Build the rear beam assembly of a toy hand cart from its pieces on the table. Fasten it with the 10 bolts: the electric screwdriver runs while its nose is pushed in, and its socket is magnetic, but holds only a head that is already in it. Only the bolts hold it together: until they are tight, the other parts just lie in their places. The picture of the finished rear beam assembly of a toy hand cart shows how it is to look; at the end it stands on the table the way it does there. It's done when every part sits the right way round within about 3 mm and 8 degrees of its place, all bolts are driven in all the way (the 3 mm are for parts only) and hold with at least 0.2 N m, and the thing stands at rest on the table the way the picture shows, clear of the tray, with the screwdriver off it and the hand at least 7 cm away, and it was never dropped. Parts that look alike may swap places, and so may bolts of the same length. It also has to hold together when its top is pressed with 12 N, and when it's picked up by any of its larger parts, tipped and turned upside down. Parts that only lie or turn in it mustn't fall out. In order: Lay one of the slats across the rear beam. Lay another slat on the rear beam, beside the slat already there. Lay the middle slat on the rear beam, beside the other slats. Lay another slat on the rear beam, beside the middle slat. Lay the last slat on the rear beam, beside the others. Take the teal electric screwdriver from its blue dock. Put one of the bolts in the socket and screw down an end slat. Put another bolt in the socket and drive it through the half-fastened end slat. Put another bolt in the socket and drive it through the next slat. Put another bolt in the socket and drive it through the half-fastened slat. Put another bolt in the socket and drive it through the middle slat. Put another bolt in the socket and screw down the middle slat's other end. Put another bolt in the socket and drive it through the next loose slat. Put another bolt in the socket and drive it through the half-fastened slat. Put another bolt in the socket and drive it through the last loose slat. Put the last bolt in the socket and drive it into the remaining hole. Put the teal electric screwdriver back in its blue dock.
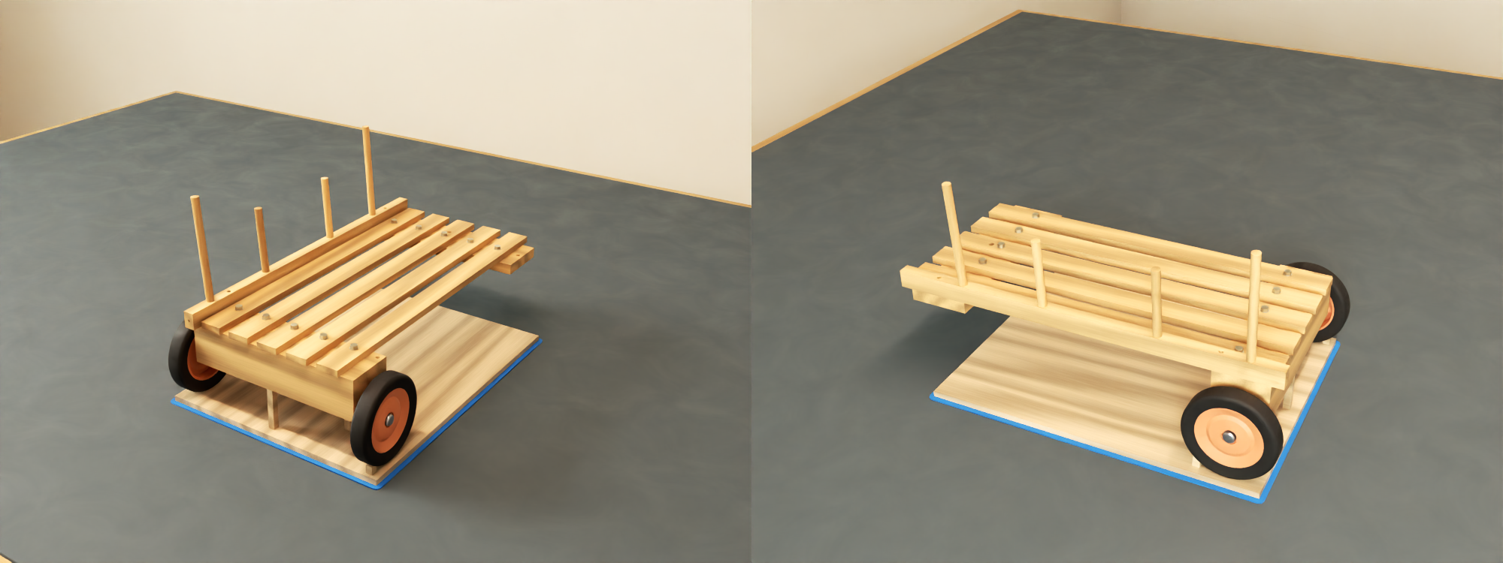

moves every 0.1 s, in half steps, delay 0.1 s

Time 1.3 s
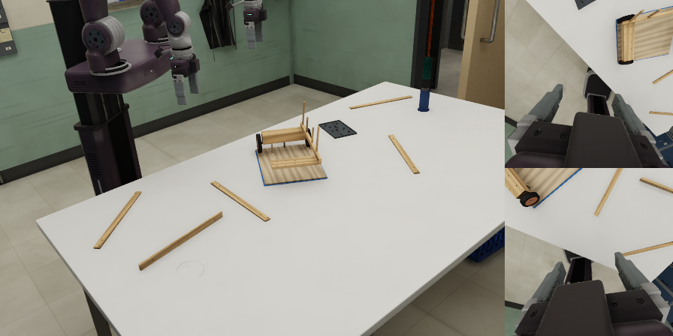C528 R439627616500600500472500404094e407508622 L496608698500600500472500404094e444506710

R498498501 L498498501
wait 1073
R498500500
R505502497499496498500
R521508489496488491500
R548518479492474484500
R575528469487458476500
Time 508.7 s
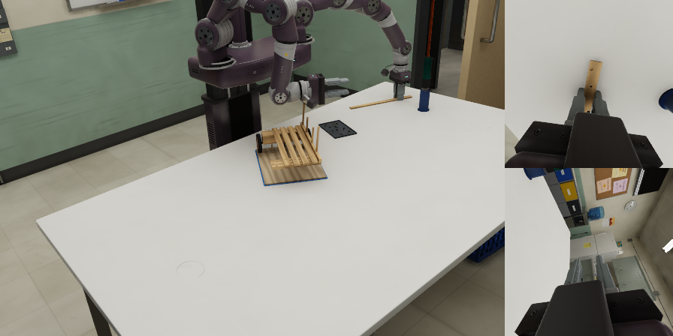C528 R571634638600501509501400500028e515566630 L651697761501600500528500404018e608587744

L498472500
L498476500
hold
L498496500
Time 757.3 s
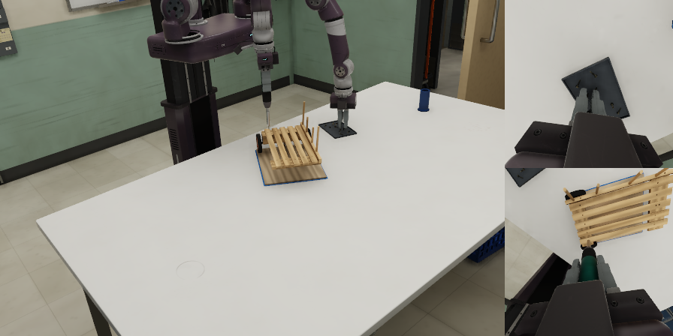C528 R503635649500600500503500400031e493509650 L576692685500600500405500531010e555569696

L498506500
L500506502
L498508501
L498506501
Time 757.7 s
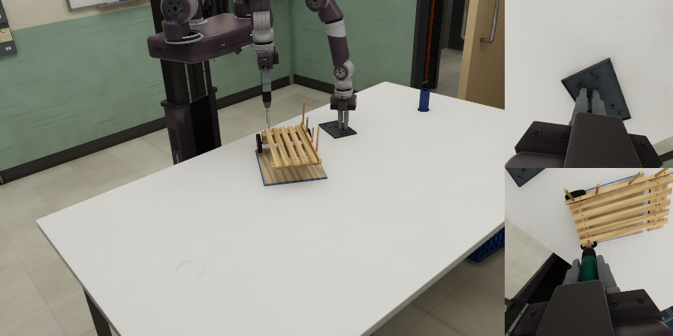C528 R503635649500600500503500400031e493509650 L576694685500600500405500531010e555570696

L498506501
L498506500
L498498500
hold
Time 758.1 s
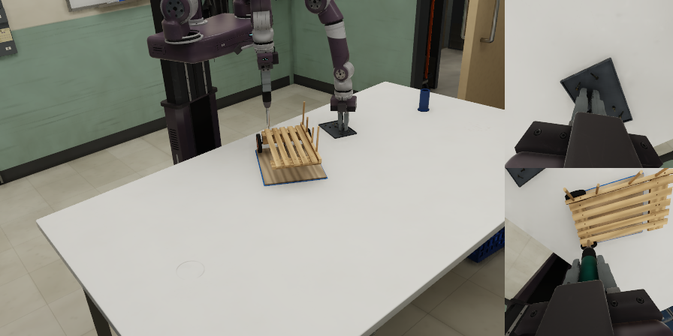C528 R502635649500600500503500400031e493509650 L576695685500600500405501531010e555572697

L498498501
hold
hold
hold
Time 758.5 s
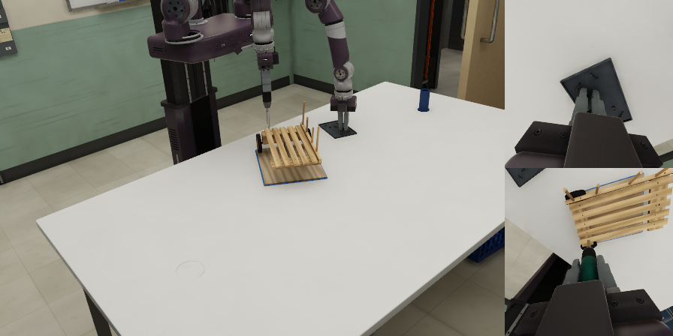C528 R503635649500600501503501400031e493509650 L576695685500600500405500531010e555571697

hold
hold
L498496500
L498494500
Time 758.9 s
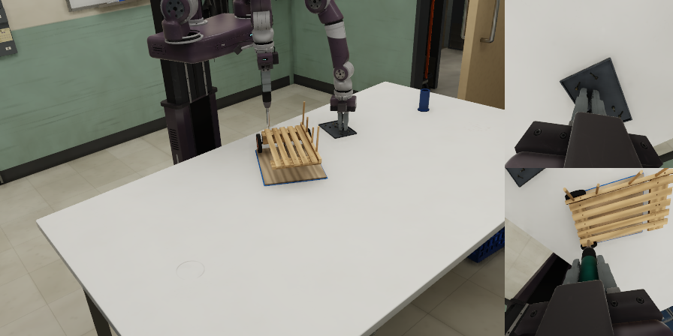C528 R503635649500600500503500400031e493509650 L576695685500600500405500531010e555572697

L498492501
L500488502
L500488500
L498490500
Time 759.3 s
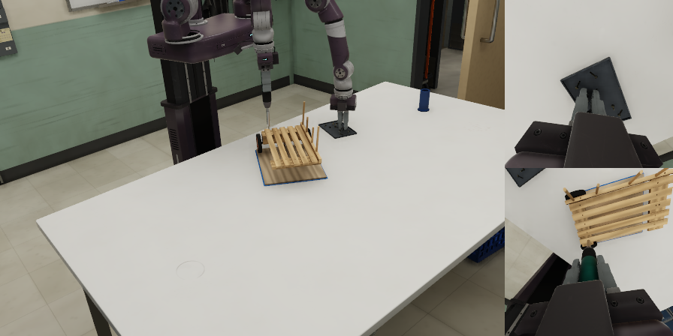C528 R503635649500600500503500400031e493509650 L576693685500600500405501531010e555570697

L496492499
hold
hold
hold
